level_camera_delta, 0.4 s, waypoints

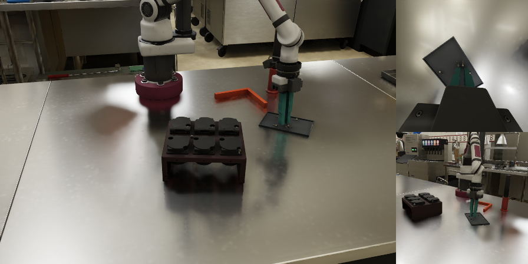R 259 507 935, 4 100 -8, -89 0 -45, 9. Camera 531, 0 51 86, 100 -1 0

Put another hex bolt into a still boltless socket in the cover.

R498508502500501500501
